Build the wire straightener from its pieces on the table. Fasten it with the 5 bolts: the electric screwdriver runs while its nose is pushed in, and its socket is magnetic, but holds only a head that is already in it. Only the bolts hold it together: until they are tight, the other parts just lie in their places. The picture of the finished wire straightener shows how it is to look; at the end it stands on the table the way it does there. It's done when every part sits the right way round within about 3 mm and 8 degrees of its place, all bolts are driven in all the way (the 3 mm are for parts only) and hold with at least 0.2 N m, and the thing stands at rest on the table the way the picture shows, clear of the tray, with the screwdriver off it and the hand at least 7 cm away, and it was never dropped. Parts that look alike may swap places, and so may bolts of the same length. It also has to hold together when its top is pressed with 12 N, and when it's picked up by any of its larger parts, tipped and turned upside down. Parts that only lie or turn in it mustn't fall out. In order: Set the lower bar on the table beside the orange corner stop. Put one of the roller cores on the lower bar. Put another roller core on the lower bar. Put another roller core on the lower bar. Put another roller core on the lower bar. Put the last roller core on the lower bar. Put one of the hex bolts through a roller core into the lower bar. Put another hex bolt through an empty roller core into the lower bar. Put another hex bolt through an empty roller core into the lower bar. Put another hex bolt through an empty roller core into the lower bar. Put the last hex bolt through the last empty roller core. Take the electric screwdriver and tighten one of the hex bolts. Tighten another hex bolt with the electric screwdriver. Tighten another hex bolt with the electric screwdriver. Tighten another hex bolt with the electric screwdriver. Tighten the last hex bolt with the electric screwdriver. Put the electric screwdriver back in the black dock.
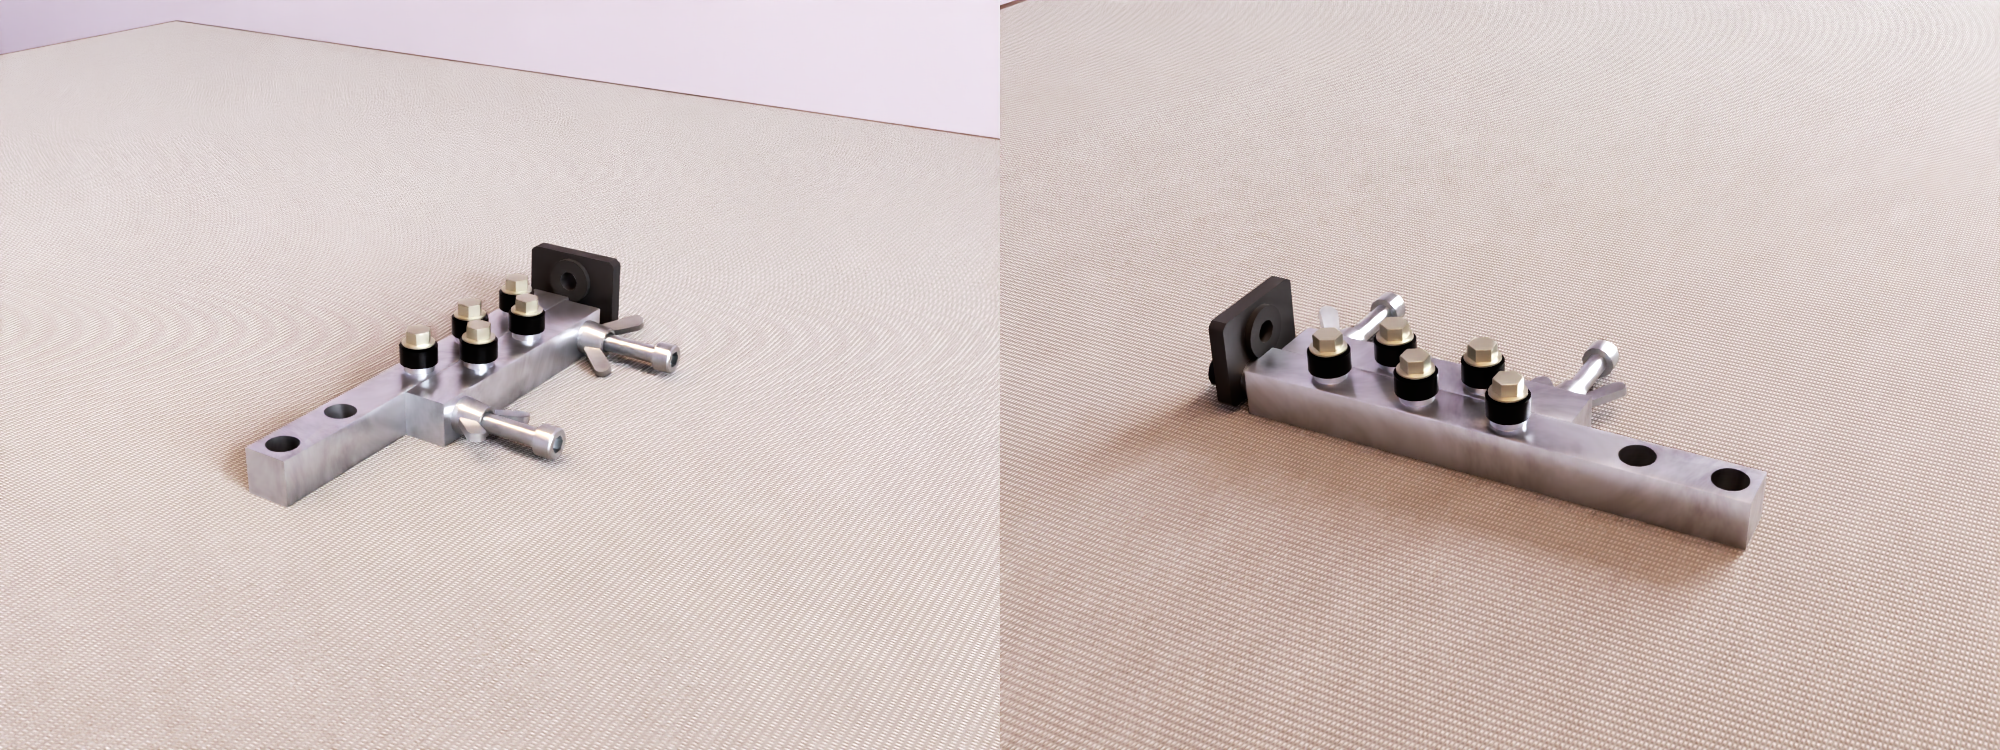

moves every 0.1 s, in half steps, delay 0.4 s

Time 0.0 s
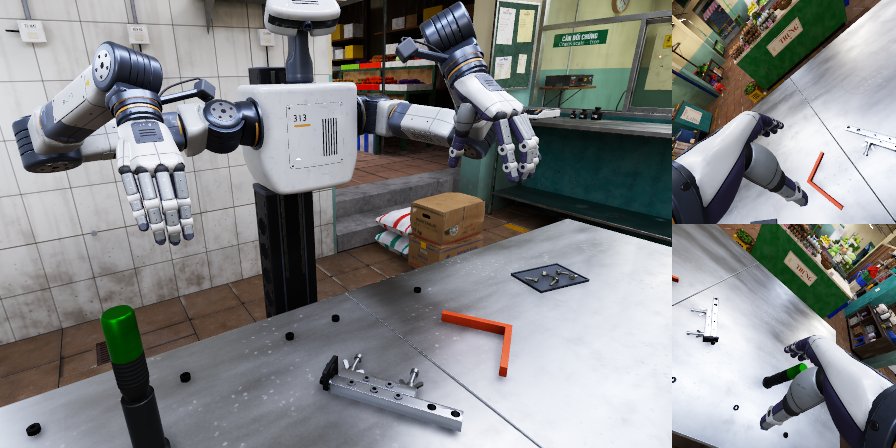C520 R443545383500600500551500414096t515488623i521606624m504606625r487607622l472604602e363526442 L556533402500600500448500586096t515512623i521394624m504394625r487393622l472396602e579531482

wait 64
R500498500 L500498500
R500490500e500490500 L500490500
R500476500e500474500 L500476500
R500464500e498462501 L500464500
R500466500e498462501 L500466500
R500478500 L500478500
hold
hold
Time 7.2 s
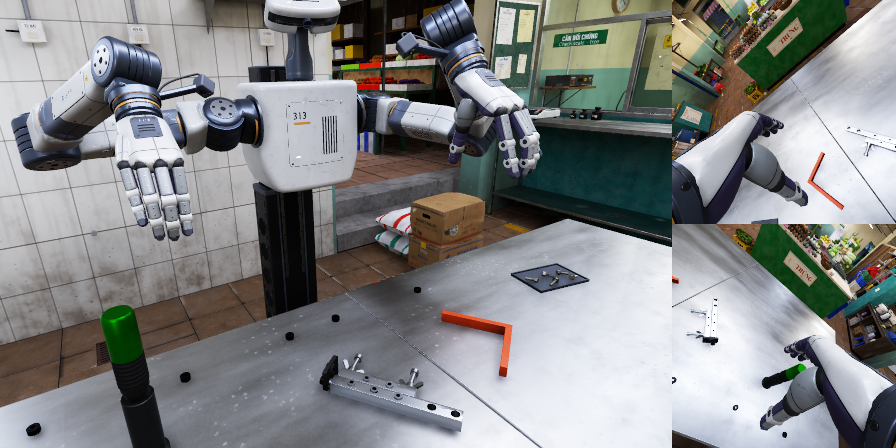C520 R443541382500600500551500414096t515488623i521606624m504606625r487607622l472604602e363522442 L556530402500600500448500586096t515512623i521394624m504394625r487393622l472396602e579526482

hold
hold
hold
hold
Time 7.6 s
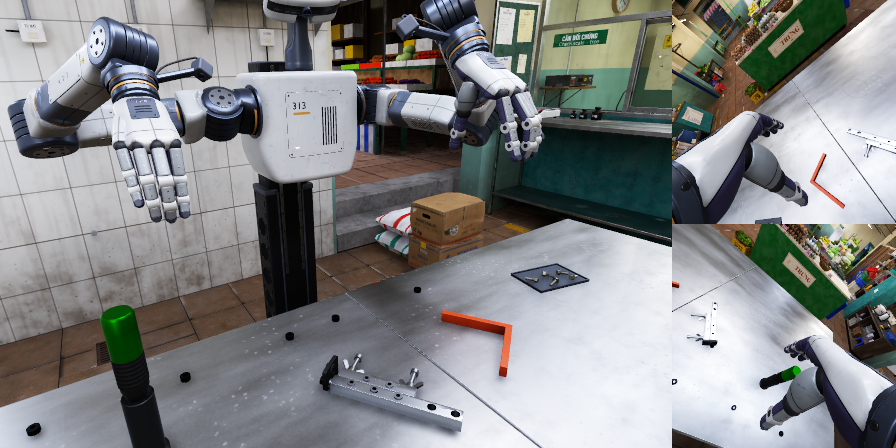C520 R443538383500600500551500414096t515488623i521606624m504606625r487607622l472604602e363519442 L556526402500600500448500586096t515512623i521394624m504394625r487393622l472396602e579524482

L500500500
hold
hold
hold
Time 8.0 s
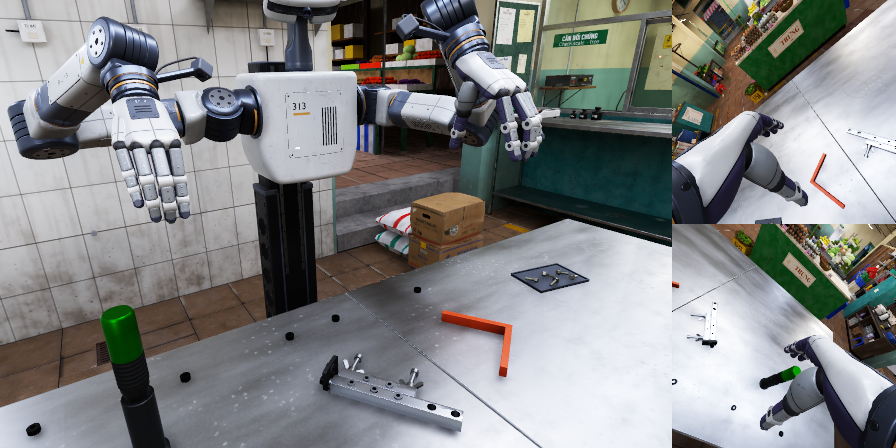C520 R443538382500600500551500414096t515488623i521606624m504606625r487607622l472604602e363519442 L556526402500600500448500586096t515512623i521394624m504394625r487393622l472396602e579524482

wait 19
R503500501t500501501i500498501m500498500r500498500l500499501
R520502498503504494500t500505501m500499500
R543504495508508486500t500513503i500493502m500495500r500494500l500495503
R563520490516516480500t500523504i500487503m500491500r500495500l500496502
R573538487523526476500t501527503i499485503m500490501r500493500l500495503
R577552490529534477500t501527500i499485501m500491500r500494500l500496502
R576558492530538484500t501522497i500488500m500493500r500495500l500498501
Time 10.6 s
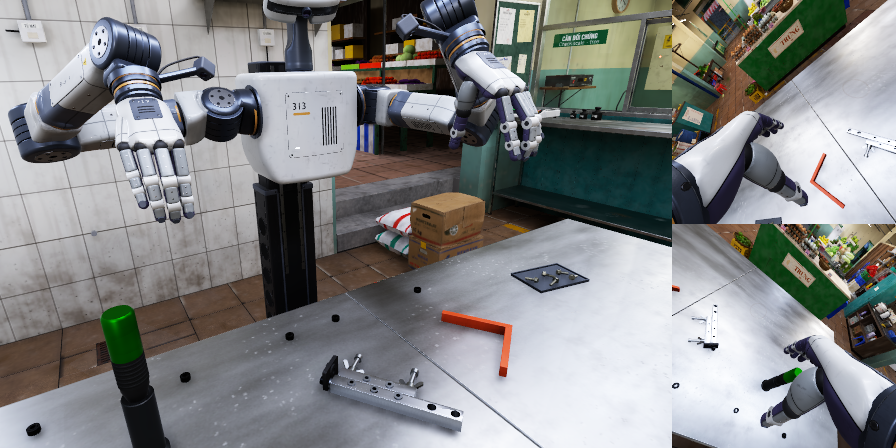C520 R447538382505600503549500413094t515494624i521602625m504604625r488603622l472602603e366523438 L556525402500600500448500586096t515512623i521394624m504394625r487393622l472396602e579524482

R572566494529540491500t501512497m500495500r500496500l500497501
R572572494528540496500t499485498i501499498m500490500r500487500l500490503
R570574491523540501500t499478500i500504498m500495500r500492500l500493502
R569574492519540505500i500505498r500495500
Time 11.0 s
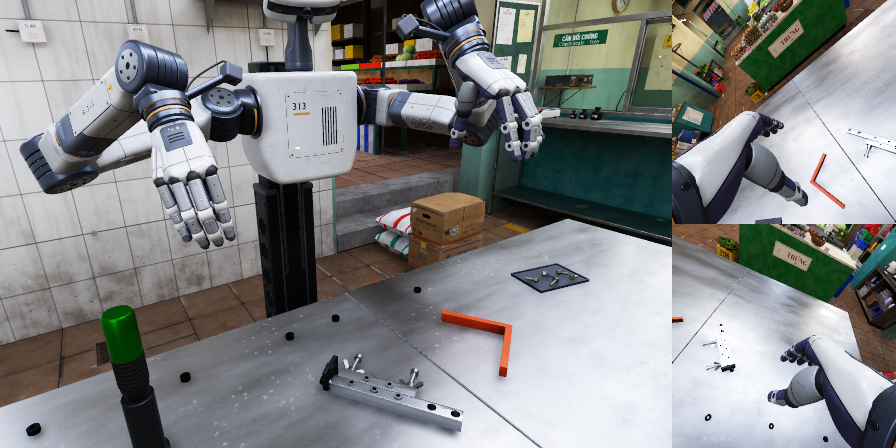C520 R464548381523596518529512405046t516526626i520583628m504592625r488595622l472596606e378536428 L556526402500600500448500586096t515512623i521394624m504394625r487393622l472396602e579524482

R570576494513538511500
R571578495505536518500
R571580495497530524500
R571582497490526528500
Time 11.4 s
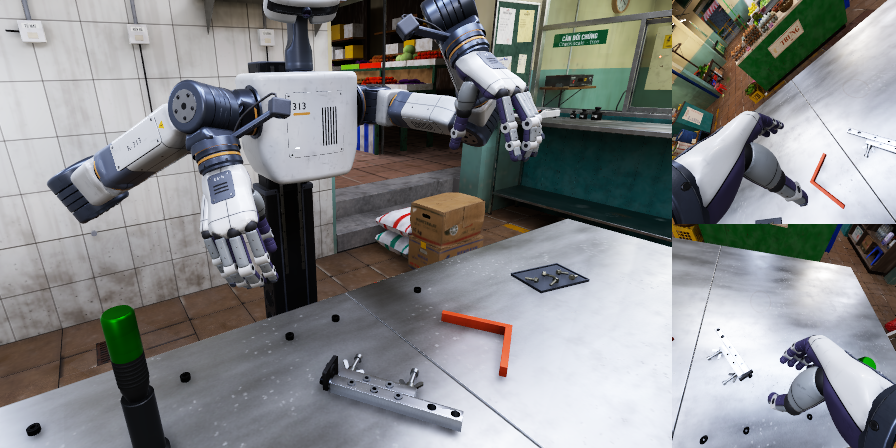C520 R479563379530591528500529404058t515511625i521584626m504585626r488586622l472588609e394546421 L556526402500600500448500586096t515512623i521394624m504394625r487393622l472396602e579524482

R568580499482520530500
R567580502476516531500e597518497
R560574501474512528500
R553570501474508523500
